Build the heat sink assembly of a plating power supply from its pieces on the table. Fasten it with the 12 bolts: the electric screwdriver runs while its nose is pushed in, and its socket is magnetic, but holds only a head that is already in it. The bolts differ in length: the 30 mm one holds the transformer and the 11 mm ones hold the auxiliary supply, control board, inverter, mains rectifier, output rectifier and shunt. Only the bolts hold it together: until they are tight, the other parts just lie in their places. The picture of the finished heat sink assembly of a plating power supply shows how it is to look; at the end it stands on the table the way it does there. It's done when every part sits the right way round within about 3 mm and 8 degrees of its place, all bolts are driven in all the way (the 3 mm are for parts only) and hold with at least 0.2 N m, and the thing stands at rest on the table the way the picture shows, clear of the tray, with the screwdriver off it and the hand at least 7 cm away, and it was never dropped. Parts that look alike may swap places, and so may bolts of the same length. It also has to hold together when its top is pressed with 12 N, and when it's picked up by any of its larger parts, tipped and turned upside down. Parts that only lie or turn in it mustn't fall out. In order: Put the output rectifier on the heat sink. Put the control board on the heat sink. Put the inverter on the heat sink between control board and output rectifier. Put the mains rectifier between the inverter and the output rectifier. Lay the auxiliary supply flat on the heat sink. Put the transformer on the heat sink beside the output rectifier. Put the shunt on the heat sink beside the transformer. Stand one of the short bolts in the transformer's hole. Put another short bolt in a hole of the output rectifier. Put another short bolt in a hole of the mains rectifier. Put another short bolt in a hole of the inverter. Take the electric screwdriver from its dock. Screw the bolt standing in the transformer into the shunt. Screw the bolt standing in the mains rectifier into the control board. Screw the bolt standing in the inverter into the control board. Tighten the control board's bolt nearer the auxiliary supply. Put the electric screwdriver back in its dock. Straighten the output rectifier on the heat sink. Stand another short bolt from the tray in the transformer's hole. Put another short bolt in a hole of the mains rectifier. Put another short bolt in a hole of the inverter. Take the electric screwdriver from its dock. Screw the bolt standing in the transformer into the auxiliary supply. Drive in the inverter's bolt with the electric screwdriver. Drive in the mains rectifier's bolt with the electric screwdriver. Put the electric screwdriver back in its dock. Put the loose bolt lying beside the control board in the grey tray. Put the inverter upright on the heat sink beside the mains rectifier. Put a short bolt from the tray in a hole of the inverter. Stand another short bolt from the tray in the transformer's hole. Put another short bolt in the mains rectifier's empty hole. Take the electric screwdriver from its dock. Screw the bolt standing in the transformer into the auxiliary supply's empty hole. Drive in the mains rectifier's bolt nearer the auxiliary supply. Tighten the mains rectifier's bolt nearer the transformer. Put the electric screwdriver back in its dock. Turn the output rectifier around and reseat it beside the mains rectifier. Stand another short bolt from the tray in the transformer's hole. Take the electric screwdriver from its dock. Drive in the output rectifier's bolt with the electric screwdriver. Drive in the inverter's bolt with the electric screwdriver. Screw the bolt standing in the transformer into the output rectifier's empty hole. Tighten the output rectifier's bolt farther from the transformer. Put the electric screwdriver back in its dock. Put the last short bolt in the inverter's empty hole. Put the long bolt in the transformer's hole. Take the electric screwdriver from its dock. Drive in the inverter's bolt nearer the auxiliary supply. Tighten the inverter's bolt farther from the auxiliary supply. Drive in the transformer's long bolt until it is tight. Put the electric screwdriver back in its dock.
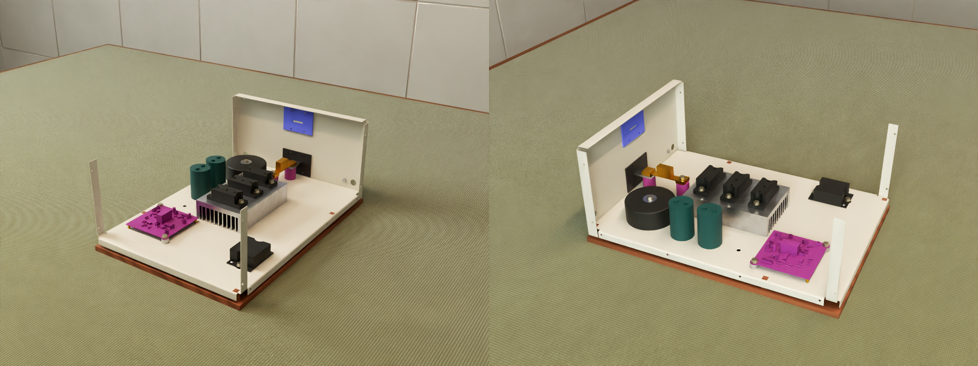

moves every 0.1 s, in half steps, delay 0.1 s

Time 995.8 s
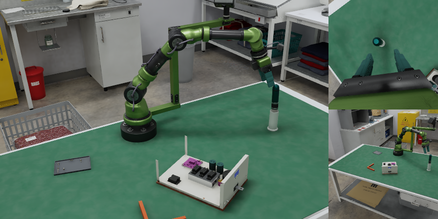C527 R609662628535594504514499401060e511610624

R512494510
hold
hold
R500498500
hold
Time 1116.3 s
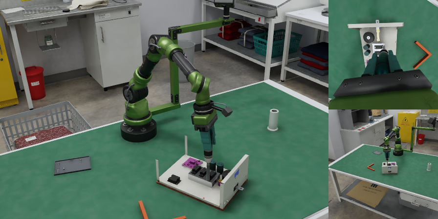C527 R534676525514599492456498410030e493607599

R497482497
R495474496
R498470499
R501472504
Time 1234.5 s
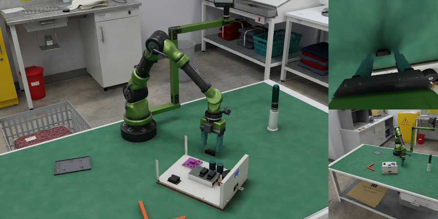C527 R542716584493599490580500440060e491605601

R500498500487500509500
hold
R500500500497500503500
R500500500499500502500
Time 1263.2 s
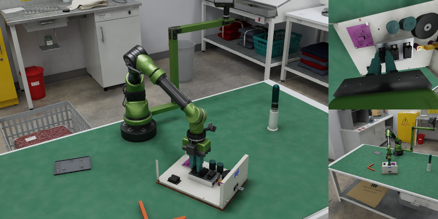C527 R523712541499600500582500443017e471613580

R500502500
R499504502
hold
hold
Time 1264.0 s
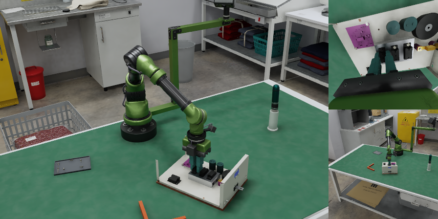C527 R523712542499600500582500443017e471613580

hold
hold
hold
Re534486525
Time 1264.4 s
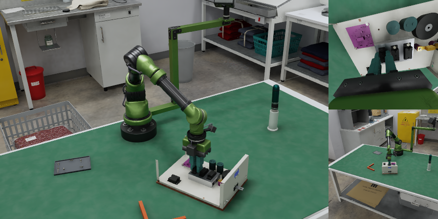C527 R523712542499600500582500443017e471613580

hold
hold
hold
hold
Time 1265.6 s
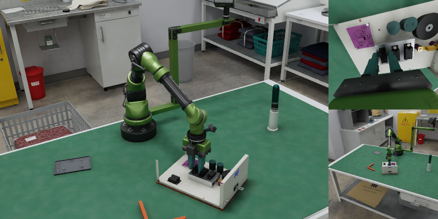C527 R523712542499600500582501442030e475611583

R498468499
R498474499500500500497
R501482498500500500511
R500490500
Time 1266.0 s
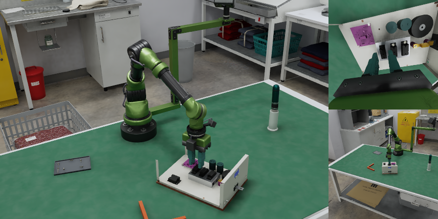C527 R523706542500600500582500442029e474609586

hold
hold
hold
hold
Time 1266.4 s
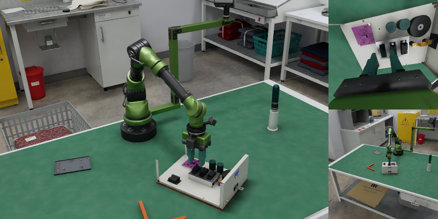C527 R523705542500600500582500442040e474608586

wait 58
R491498502504498501500
R478496504506496500494
R453490509511492499500
R431486513518486497500
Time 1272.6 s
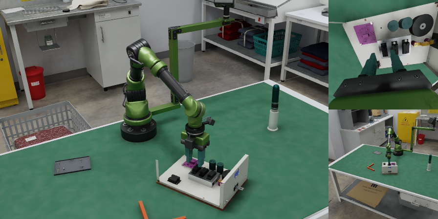C527 R521705542500600502582501443040e473608586

R414482516522484496504
R406480515524482497500
R401480516525482499500
R401482516525482499494
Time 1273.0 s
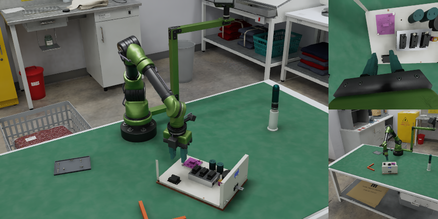C527 R504701545501599516588506454034e463605589

R403484517526482497500
R403486517526482497500e459506496
R402488514525482499504
R400488512523482499500
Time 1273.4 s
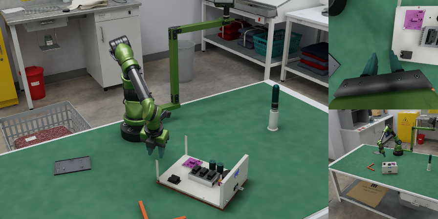C527 R483697549500594534594512468034e455605590

R401490510524482497500
R403492509524482497496
R405494511523482499500
R404498513525480499500
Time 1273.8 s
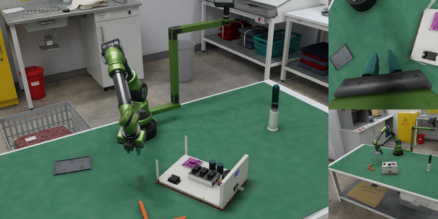C527 R462695551497587550597514482028e448608588

R402500514526480497506
R401502516528480498500
R402504519526480497500e486524477
R402508521526480497500
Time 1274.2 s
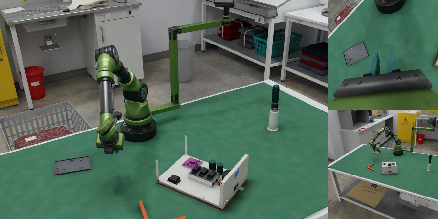C527 R441695554490576564599514499024e443612584

R402512521526480497500
R402518521524482497500
R405526517524482497500
R406530514523482499500
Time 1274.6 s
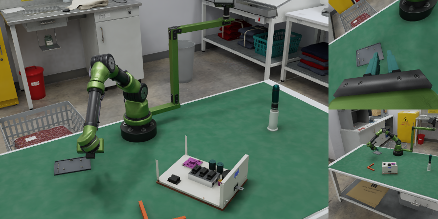C527 R420697558483563575598509515024e439618579

R411536511521482498500
R414542510520482498500e489552466
R424546509520484498500
R436548506517486499500
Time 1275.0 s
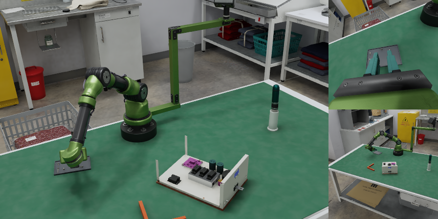C527 R400705561474551582596504528024e435629572

R453546505511490499500
R470540503506494500500
R487530500
R498520499
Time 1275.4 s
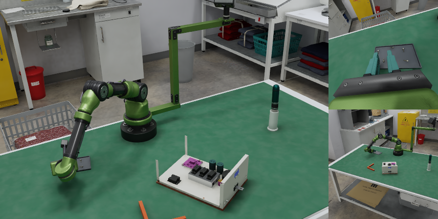C527 R390714562468543585594500535024e432639567

R501510498
R501504498
hold
hold
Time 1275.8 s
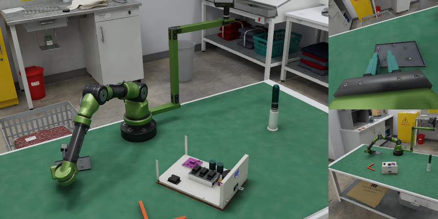C527 R389717562468543585594500535024e432641566

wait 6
R500500500500500500495
hold
hold
R500500500500500500495
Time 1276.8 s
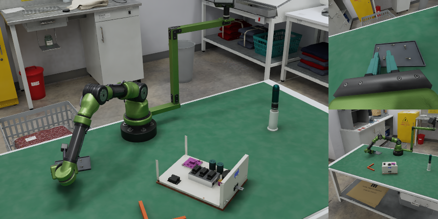C527 R389717562468543585594500535019e432641566

hold
R500500500500500500495
hold
hold
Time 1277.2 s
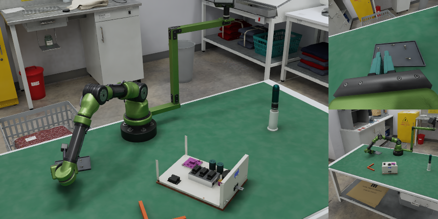C527 R389717562468543585594500535010e432641566

hold
R499502502500502500500
R497506503500504500500
R496508505500506500500
R498508506500508500500
R500506506
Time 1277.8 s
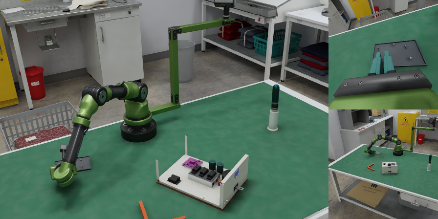C527 R389718562471543586595500532010e431642566

hold
R500500500
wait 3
R500502500
hold
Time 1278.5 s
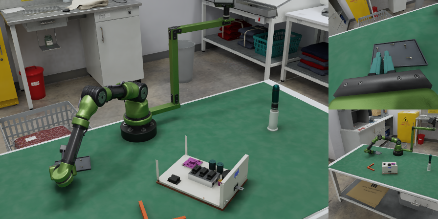C527 R389719563472543586595500531010e430643566

hold
hold
hold
hold
hold
R500500500500500500497
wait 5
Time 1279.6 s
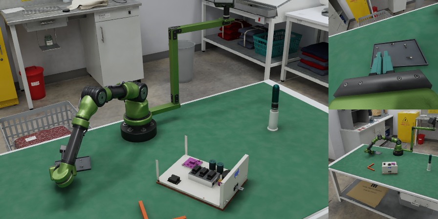C527 R389719563472543586595500531006e430643566

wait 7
R500500500500500500497
R500496500
R498490499
R500484500500500500506
R502480501
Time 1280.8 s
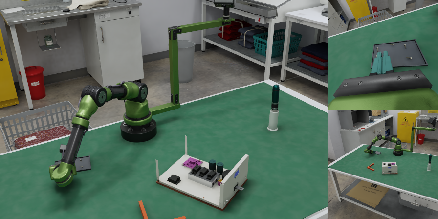C527 R389718563472543586595500531005e430643566

R515482500496502501500
R532488497489506501500
R556492496483510501500
R577494494476512503500e524448518
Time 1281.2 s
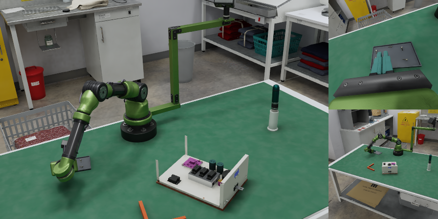C527 R392715563473546585596501529005e432638568

R593496490472514504500
R600498488472516504500
R602498487470516503500
R600496486469516505500
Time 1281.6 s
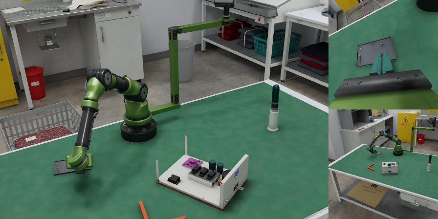C527 R411714561480561577598509519005e437627572

R598494481469516505500
R598494473470516503500
R597496469470514503500e523470521
R597496471470514503500
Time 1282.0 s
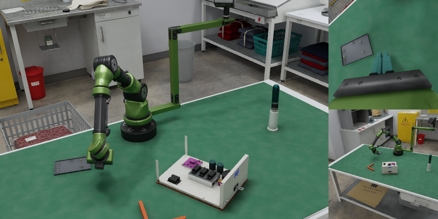C527 R432713557485576563599515505005e443617578

R595492476470516503500
R594488480469516505500
R592488486467516505500
R593490490467516505500
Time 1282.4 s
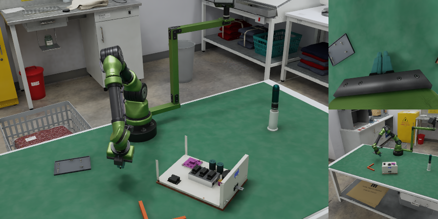C527 R453711552488588546598518490005e449611583

R593492495467516505500
R595494497470516503500
R595494504470516503500
R598492508472514504500
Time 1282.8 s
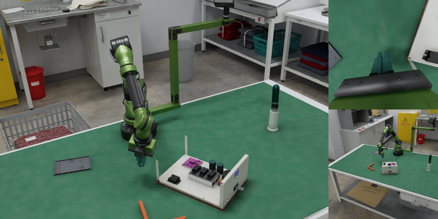C527 R473709550489596525595518475005e458604591

R598490508474514505500
R597490504474514503500e534492519
R596488500472514502500
R595486495470514503500
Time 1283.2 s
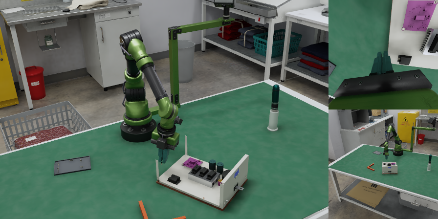C527 R494708552487599506591514462005e466601596

R595486491469516505500
R594486486469516505500
R589490489470514503500
R580496491472512502500
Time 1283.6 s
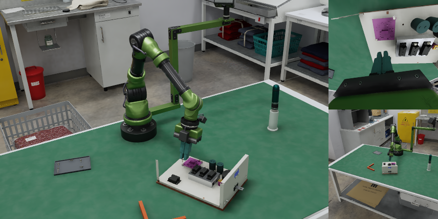C527 R514705550483597486586508450005e477602598

R559508493480510502500
R535520494489506501500
R516522496494502500500
R506518500
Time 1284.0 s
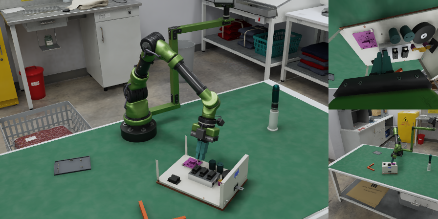C527 R527706548479594473582502443005e487605597

R500512500
hold
R500500500
hold
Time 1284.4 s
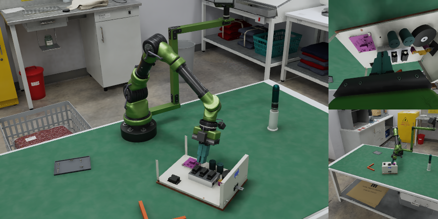C527 R528709548479594472582501443005e488606596

hold
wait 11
R498504499
R498506499
hold
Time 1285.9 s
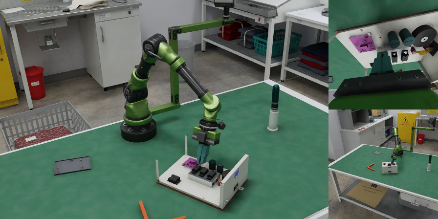C527 R528709548480594472582501443005e488606596

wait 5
R500502500
R500504500
hold
R500502500
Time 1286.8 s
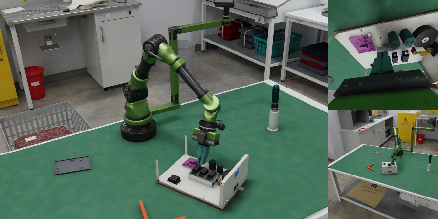C527 R528710548480594472582501443005e488607595

R500502500
R500504500
hold
hold
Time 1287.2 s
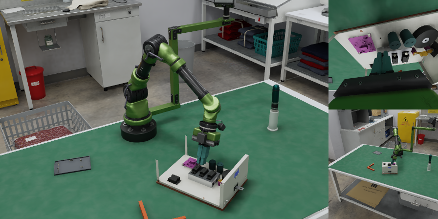C527 R528711548480594472582501443005e489607595

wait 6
R500502500
R500504500
hold
R500502500
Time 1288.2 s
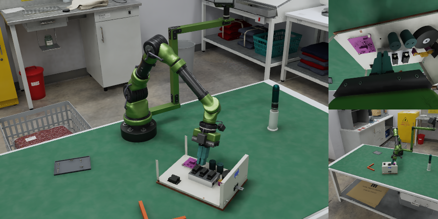C527 R528711548480594472582501443005e489607595

R500502500
hold
hold
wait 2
Re522496525
